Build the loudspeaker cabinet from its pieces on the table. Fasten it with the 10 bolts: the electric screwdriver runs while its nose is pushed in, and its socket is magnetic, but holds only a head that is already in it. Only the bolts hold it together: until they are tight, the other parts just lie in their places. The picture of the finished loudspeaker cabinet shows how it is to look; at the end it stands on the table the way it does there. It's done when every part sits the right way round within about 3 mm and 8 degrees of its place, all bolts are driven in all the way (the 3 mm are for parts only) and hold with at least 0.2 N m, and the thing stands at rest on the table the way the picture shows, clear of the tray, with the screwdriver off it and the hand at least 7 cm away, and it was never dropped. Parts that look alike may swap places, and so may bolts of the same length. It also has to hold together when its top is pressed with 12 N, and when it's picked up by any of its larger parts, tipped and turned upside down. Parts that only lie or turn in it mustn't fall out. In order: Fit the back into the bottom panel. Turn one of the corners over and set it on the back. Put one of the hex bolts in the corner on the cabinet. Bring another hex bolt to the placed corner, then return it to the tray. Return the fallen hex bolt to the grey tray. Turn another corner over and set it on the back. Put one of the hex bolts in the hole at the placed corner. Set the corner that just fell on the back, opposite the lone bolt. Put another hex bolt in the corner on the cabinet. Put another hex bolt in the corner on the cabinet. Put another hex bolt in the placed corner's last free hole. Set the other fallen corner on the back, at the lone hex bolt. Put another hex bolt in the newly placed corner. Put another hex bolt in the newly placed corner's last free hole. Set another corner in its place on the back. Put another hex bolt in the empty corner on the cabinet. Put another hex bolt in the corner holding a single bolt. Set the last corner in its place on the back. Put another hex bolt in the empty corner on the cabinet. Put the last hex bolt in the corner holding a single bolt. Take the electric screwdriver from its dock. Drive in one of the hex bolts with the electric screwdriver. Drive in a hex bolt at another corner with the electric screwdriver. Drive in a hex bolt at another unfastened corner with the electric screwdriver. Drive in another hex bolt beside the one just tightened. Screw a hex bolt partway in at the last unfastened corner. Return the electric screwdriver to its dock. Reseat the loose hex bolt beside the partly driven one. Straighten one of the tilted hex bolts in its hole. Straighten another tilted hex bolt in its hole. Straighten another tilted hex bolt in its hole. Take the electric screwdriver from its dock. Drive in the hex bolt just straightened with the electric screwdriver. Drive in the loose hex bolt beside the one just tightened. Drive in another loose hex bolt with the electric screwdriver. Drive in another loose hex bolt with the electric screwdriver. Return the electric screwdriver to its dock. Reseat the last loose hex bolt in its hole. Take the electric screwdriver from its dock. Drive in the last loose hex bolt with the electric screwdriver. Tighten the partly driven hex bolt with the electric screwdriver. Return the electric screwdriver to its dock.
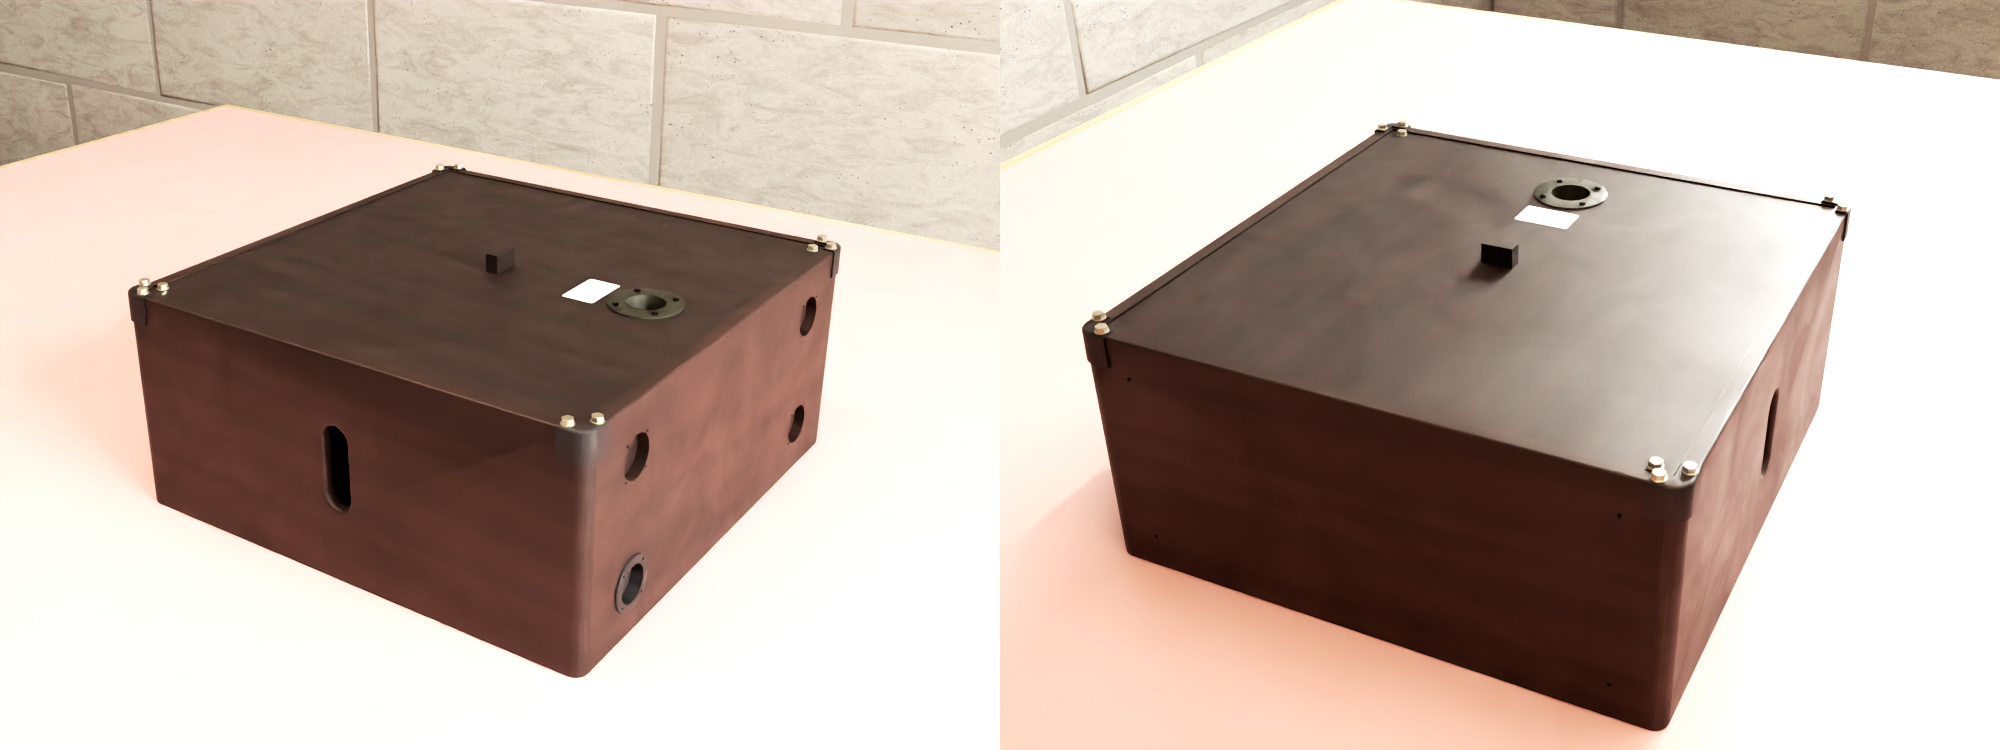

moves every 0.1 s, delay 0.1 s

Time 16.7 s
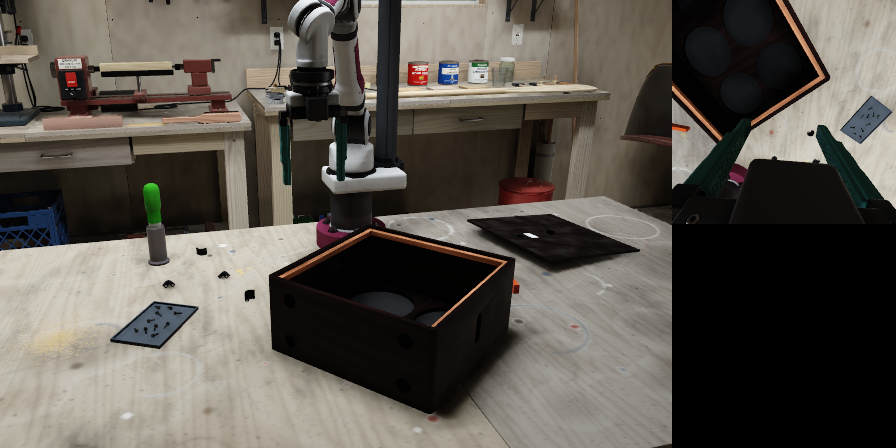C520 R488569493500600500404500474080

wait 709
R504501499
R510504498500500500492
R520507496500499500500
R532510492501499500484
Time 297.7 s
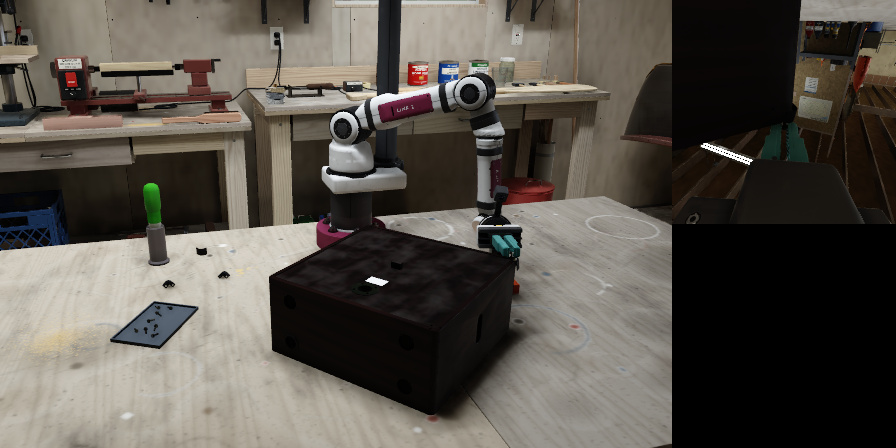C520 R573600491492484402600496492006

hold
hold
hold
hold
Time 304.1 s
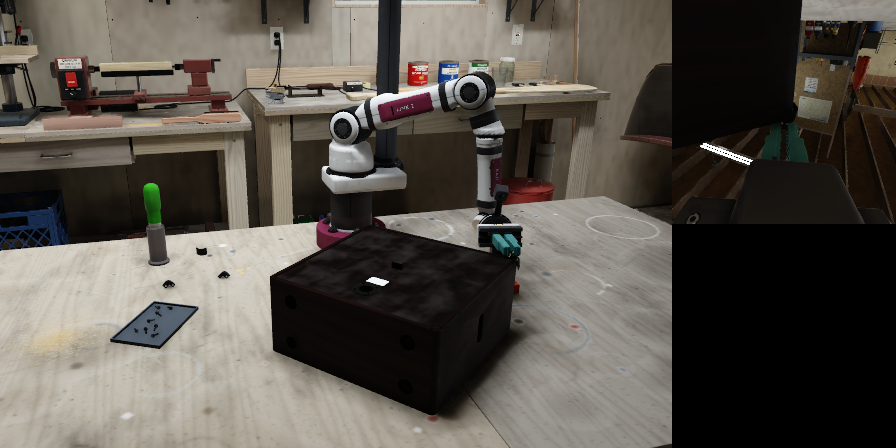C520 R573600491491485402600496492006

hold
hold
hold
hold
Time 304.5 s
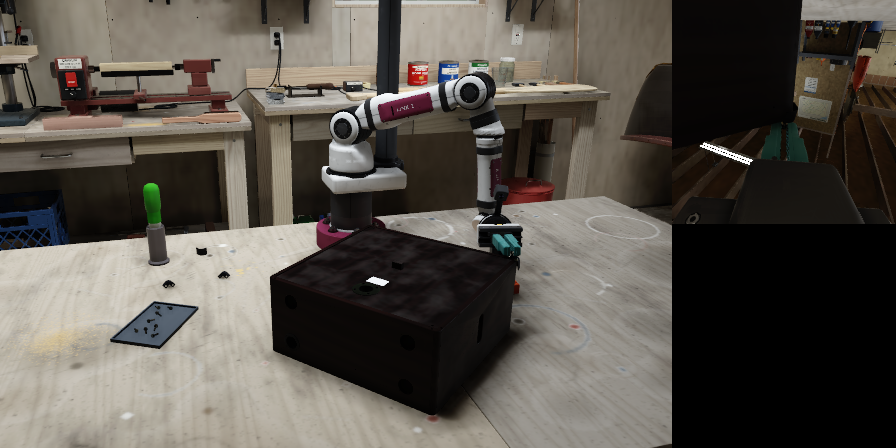C520 R573600491492485402600496492006

hold
hold
hold
hold
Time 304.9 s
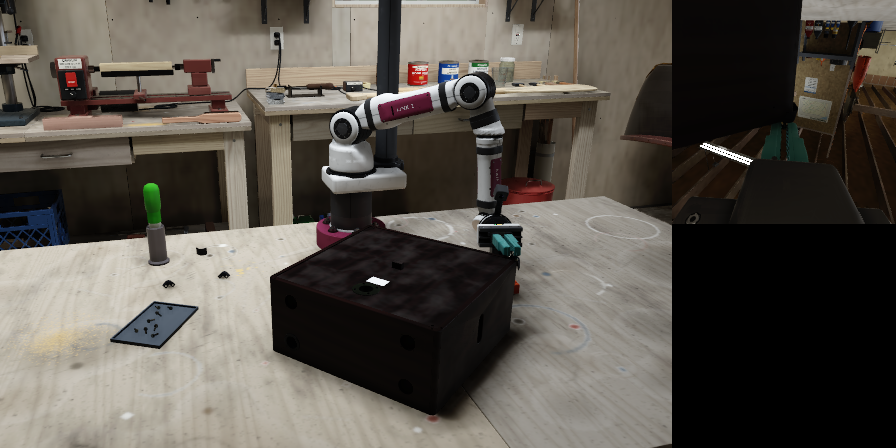C520 R573600491492485402600496492006

hold
hold
hold
hold
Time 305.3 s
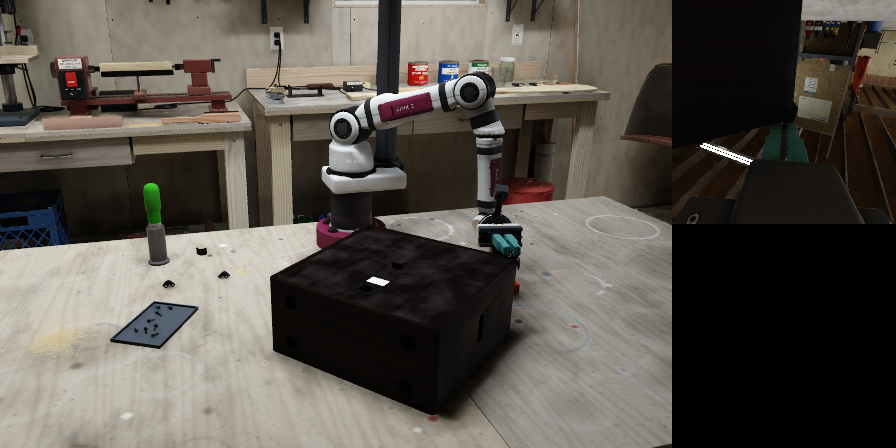C520 R573600491492485402600496492006

hold
hold
hold
hold
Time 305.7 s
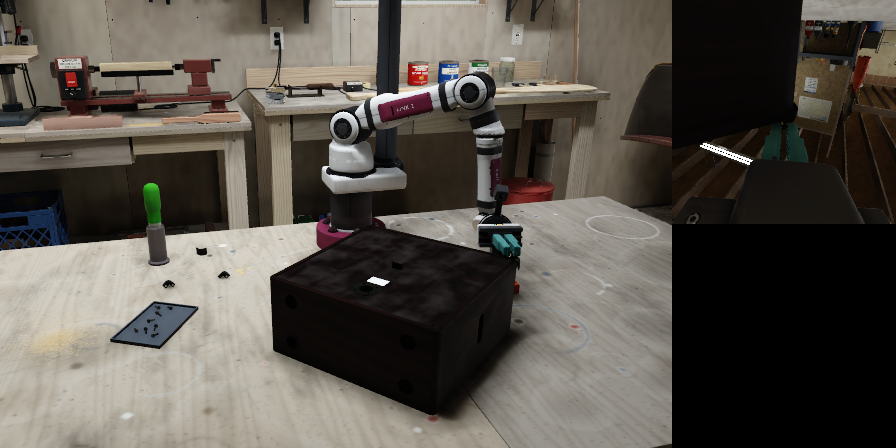C520 R573600491492485402600496492006

hold
hold
hold
hold
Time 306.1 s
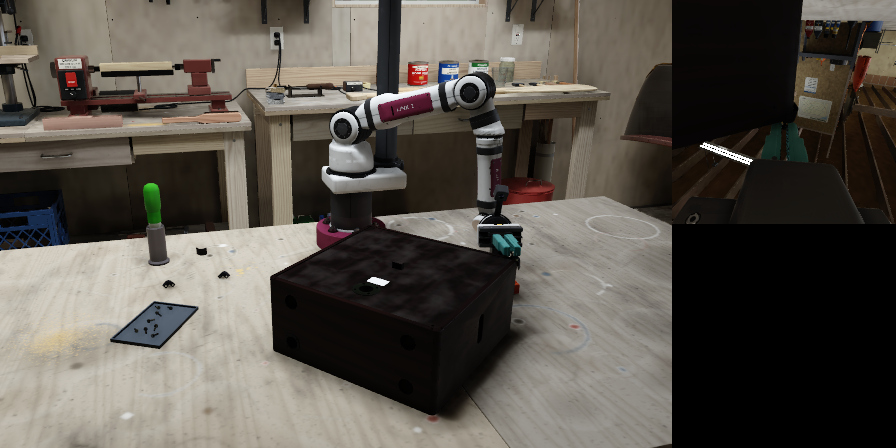C520 R573600491492484402600496492006

hold
hold
hold
hold
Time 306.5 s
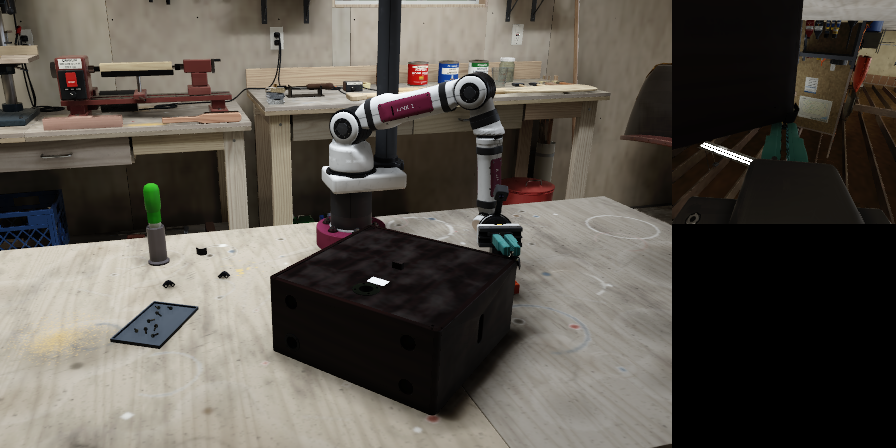C520 R573600491491485402600496492006

hold
hold
hold
hold
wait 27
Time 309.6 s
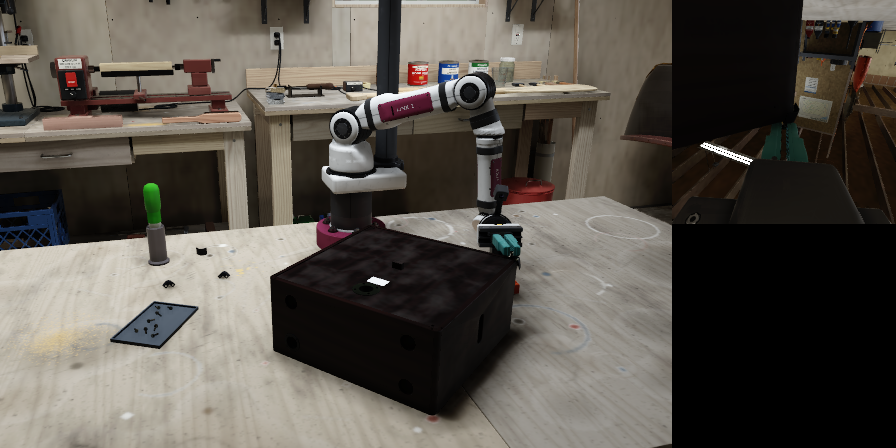C520 R573600491491485402600496492006

hold
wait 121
R500499500
R500497499
R500496499
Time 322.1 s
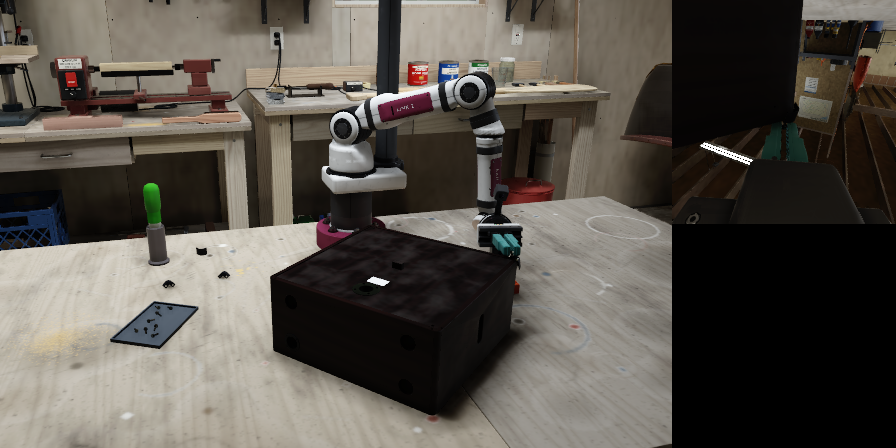C520 R573599491491485402600496492006

R500496500
R500496500
R500495500
R500494500
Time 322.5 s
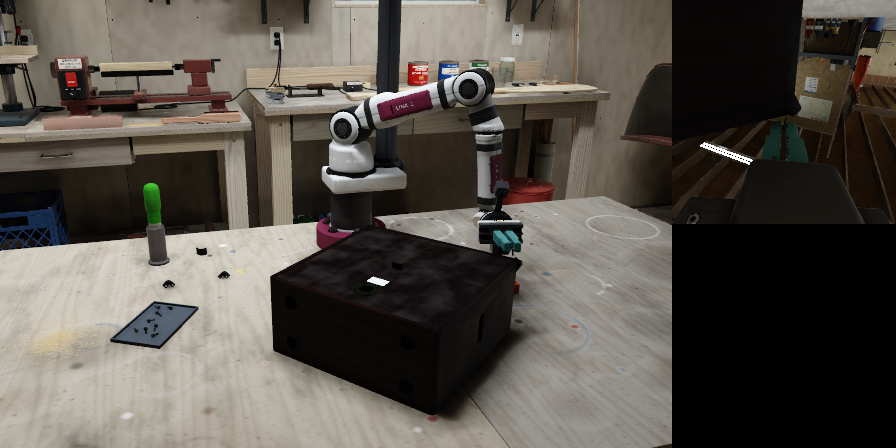C520 R573597491491485402600496492006

R500494501
R500494501
R499495500
R497497500
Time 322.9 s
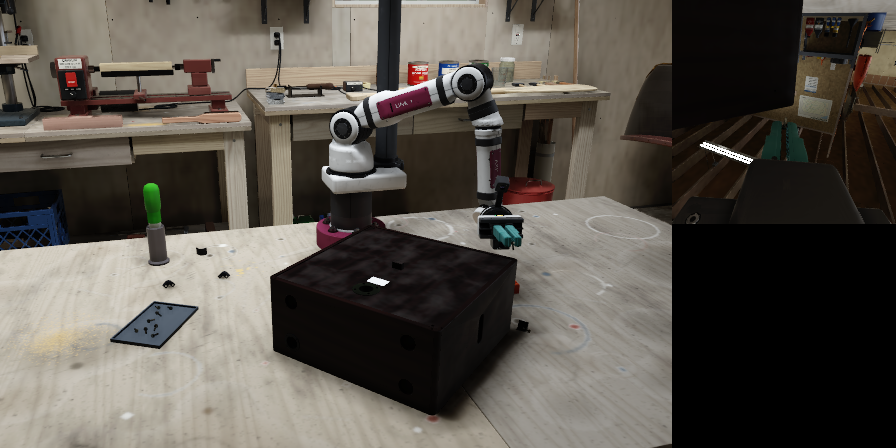C520 R573595491491485402600496492006

R496499500
R494500499
R493500499
R493500499
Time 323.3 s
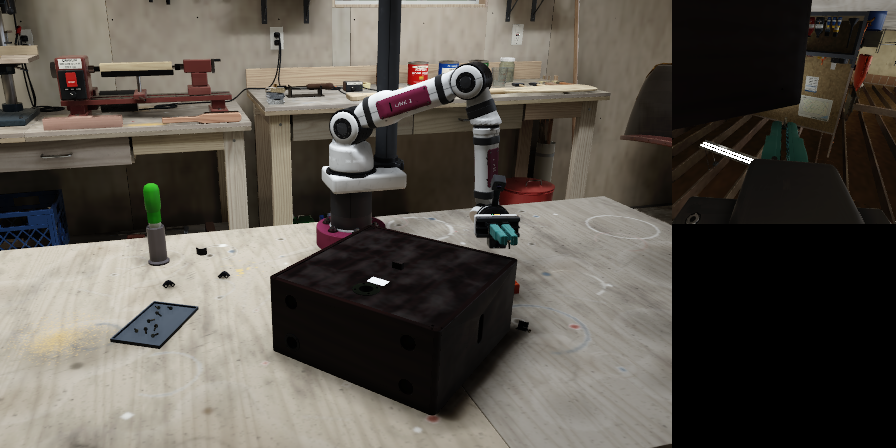C520 R571594491492485402600496492006

R493500499
R493499498
R493499498
R492500499
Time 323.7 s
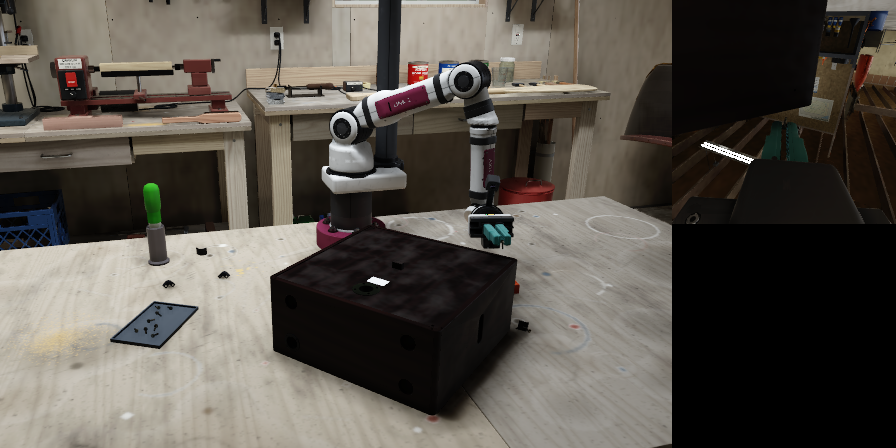C520 R568594490491485402600496492006

R492500499
R492501499
R493501500
R495500500
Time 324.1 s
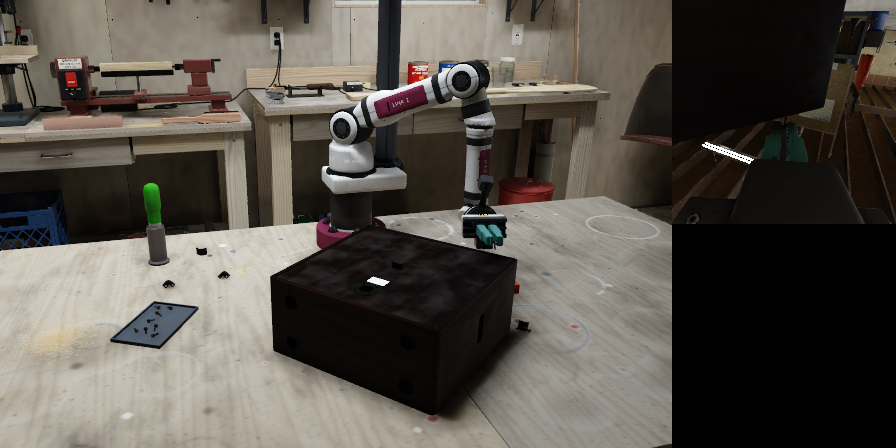C520 R564594490491485402600496492006

R497499500
hold
hold
hold
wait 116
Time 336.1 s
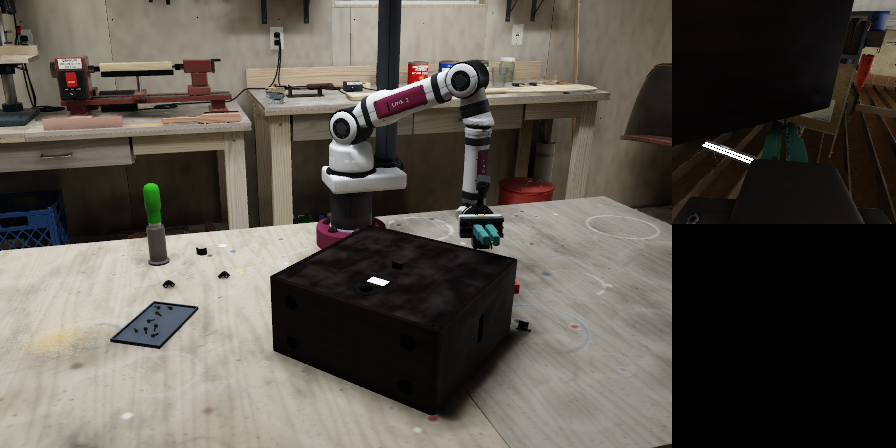C520 R563594490491485402600496492006

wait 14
R500499500
R500497500
R500494500
R500490500
R498485498500501499500
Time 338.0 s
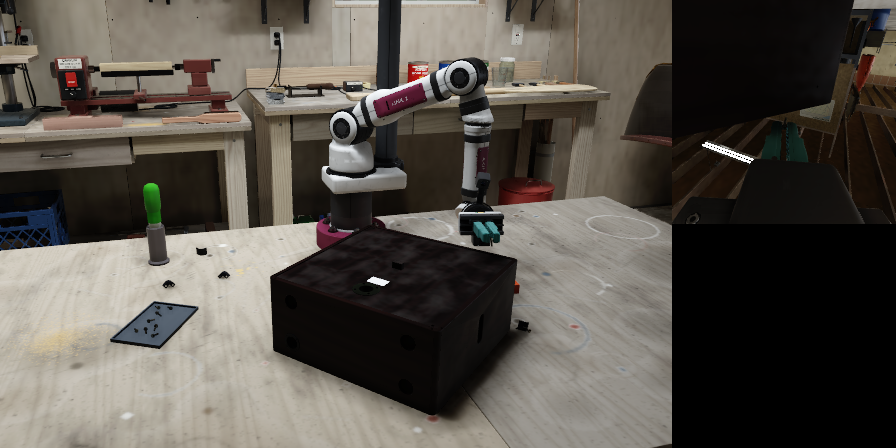C520 R563592490491485402600496492006

R494481496502502497500
R485479492504504493500
R473479486507506487500
R462482482510509482500
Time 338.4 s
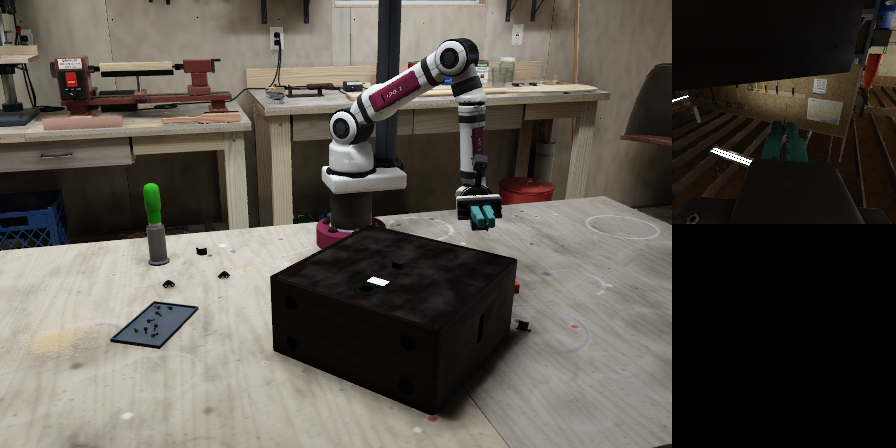C520 R558584487486490401599489488006

R454488481512512478500
R450494481512515476500
R447500484511517475500
R446503487510518474500
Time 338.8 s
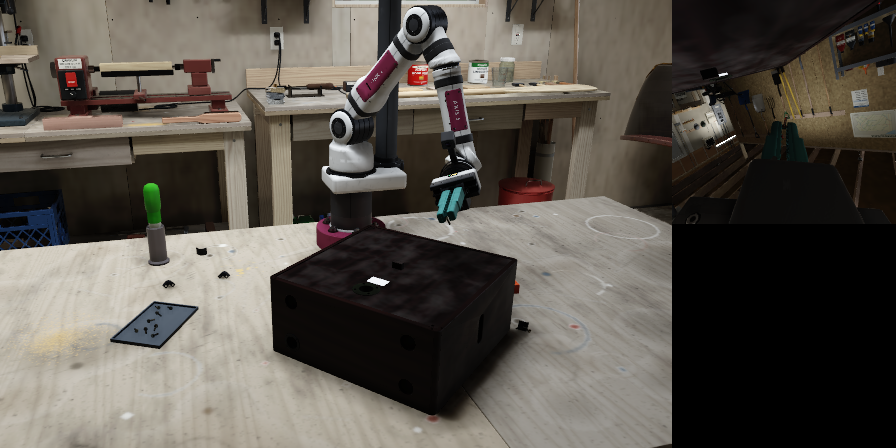C520 R538580479469514406586462466006

R445506489509519474500
R445507491508520474500
R446507494507522474500
R445508496506523475500
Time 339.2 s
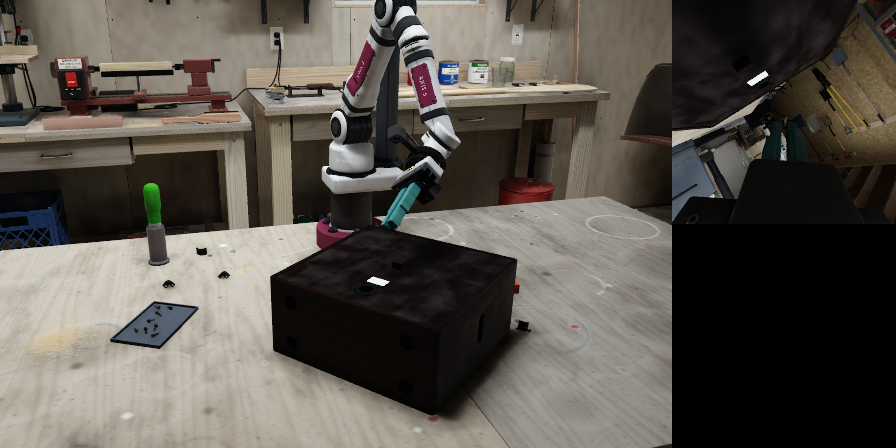C520 R515583474455540420553440440006

R445510500505524475500
R446511504504525476500
R447510505504526477500
R448510507503527477500
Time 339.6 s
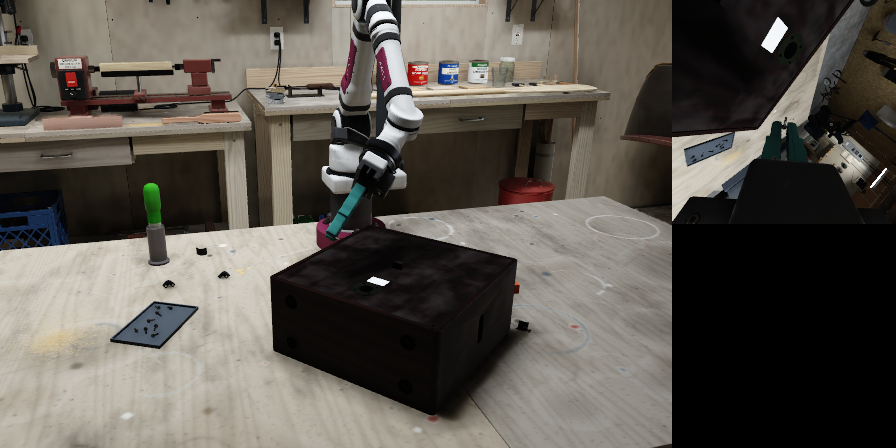C520 R491587475450564442504434425006

R449511510502528478500
R449513513502529479500
R450515515502529480500
R450516516502529480500
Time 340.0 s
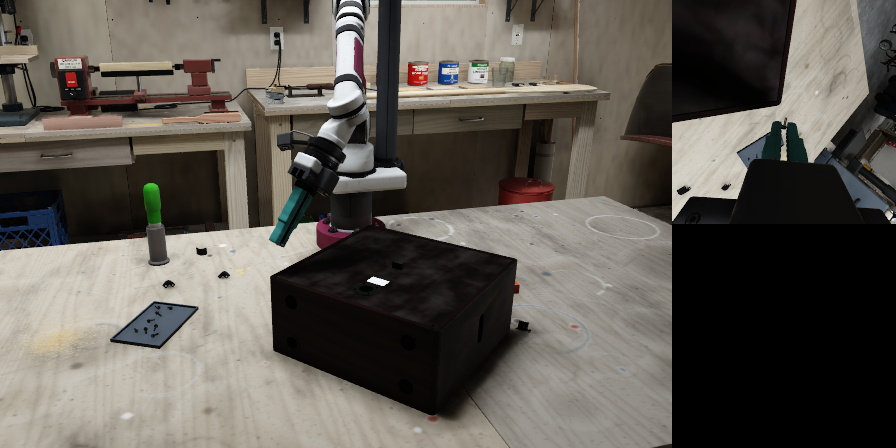C520 R470592479455582464452444433006

R450517518502530481500
R452518520502530482500
R456518521502530483500
R458520522502530483500
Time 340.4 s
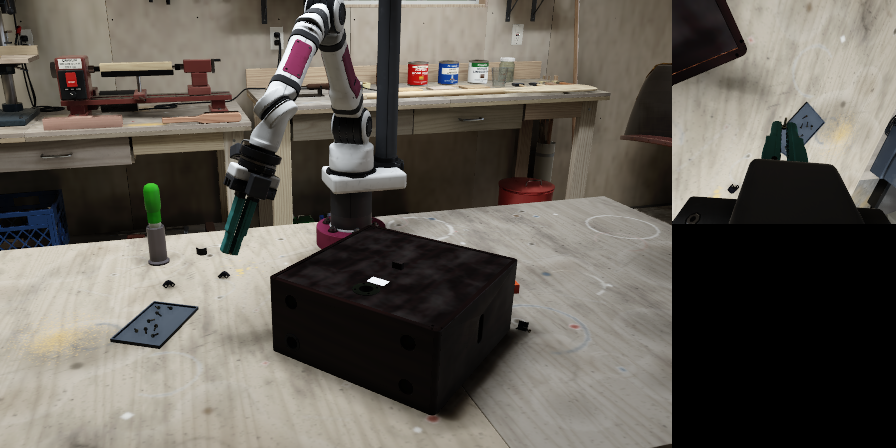C520 R449599487469594484414465462006

R461524524502529484500
R464528524502527486500
R468533522502524488500
R472539519502521490500
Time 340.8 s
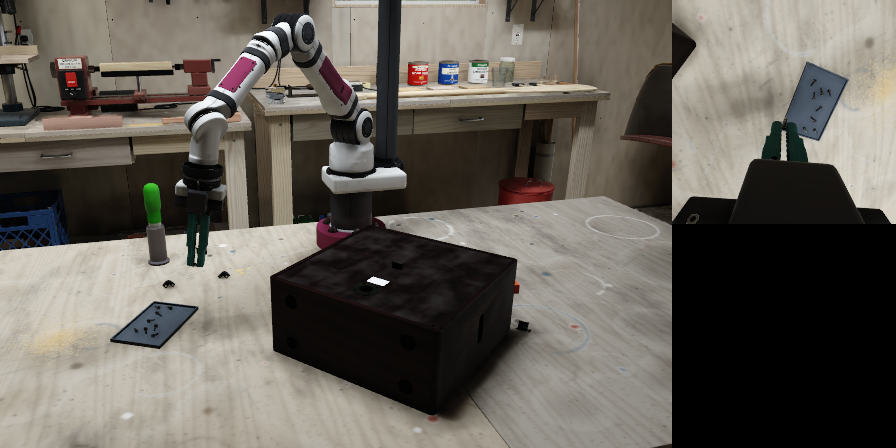C520 R432610497488599496401488501006

R478544516502516493500
R484543512501511495500
R489538507500507497500
R494529504500504499500
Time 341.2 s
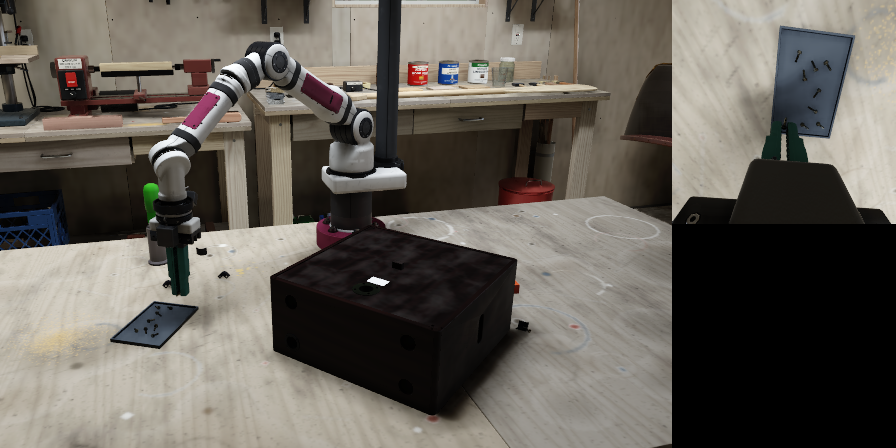C520 R423628503499600500403499523006

R498517502500502500500
R500507501
hold
hold
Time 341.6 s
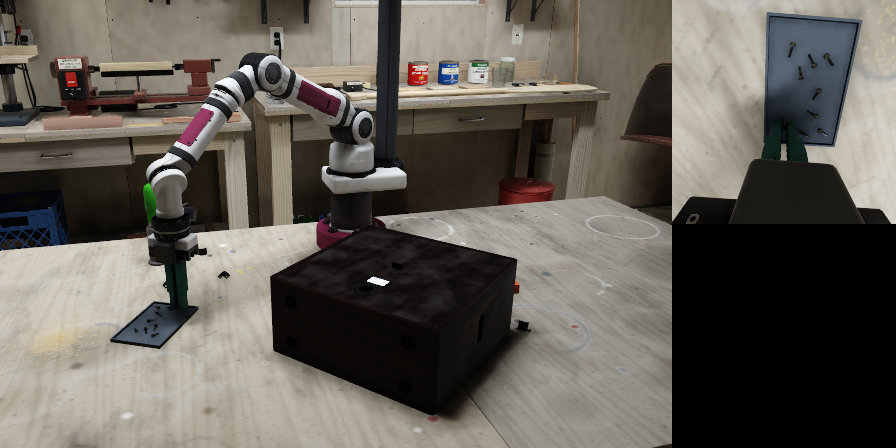C520 R423635504500600500403500526006

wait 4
R501501500
R501502500
R500503500
R500503500
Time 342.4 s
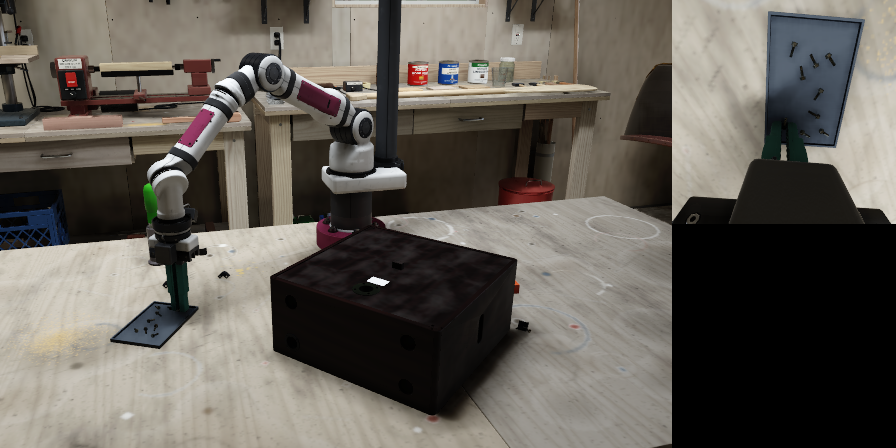C520 R423635504500600500403500526006

R500503500
hold
hold
R500500500
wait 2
R500500500500500500514
R500500500500500500507
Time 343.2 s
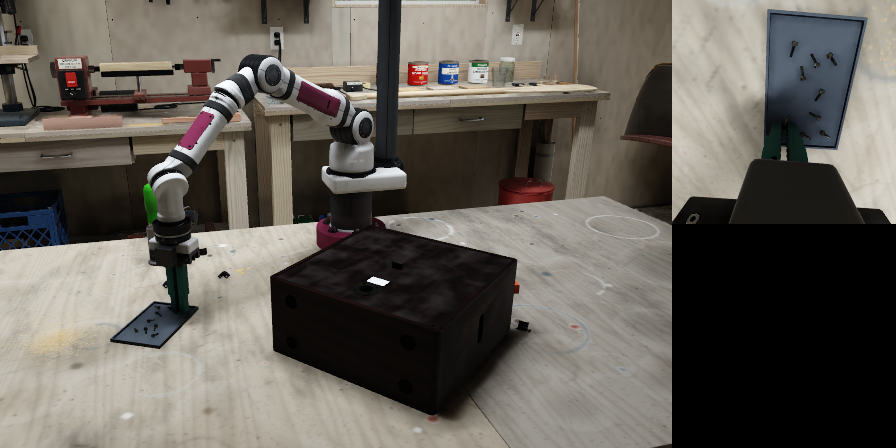C520 R423636504500600500403500526006

hold
hold
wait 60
R500500500500500500504
R500498500
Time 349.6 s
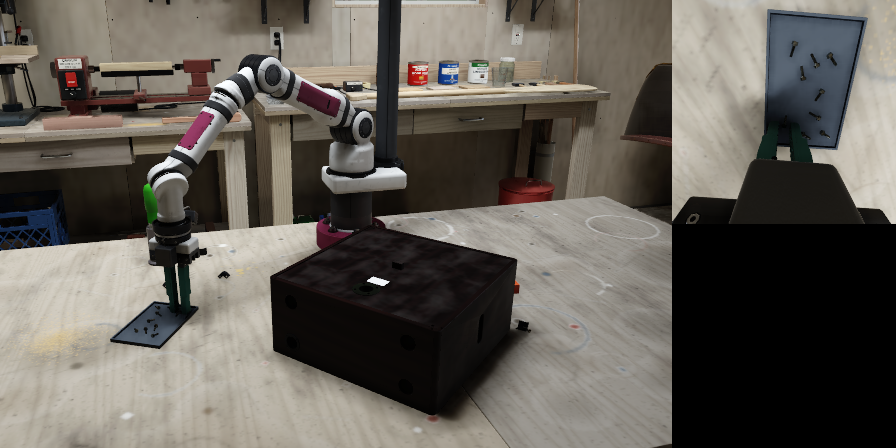C520 R423636504500600500403500526013

R500495500501500500510
R501490500
R502485500
R504482496500503499500
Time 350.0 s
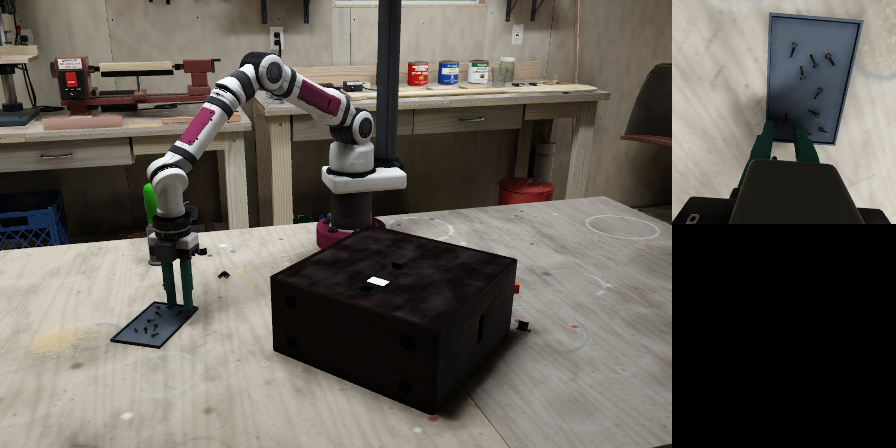C520 R423633504500600501403500526023

R508482490500508499500
R515483480500515499500
R522484470501520498505
R527483464500521498500
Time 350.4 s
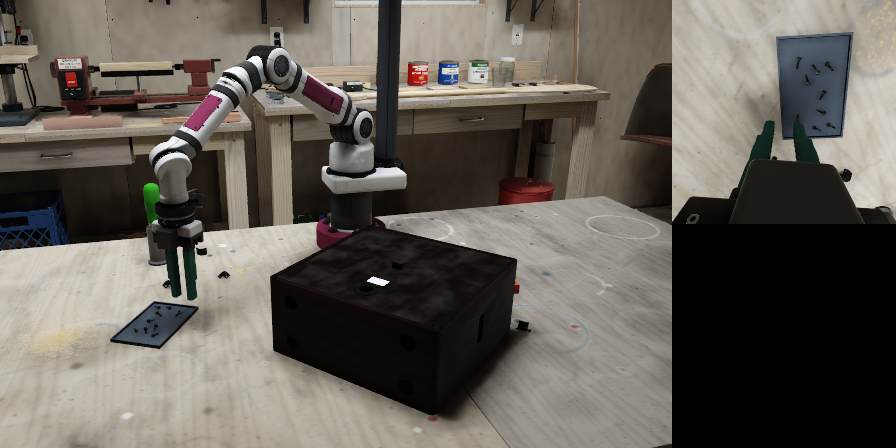C520 R428625497501600501409501541023

R531480462499519499500
R533480462498515500497
R533481462498512501500
R532481464497509501500
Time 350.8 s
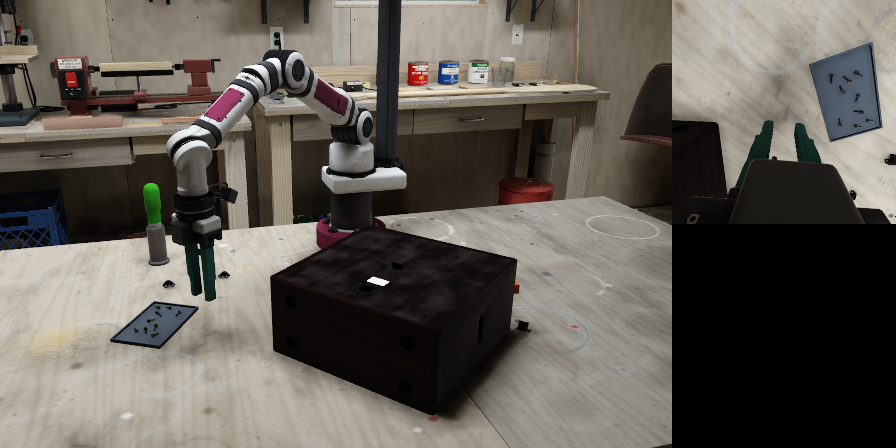C520 R441617481501600500423501563025

R533481466496506501500
R536479468495503501500
R540478470495502502500
R543478473495501502504
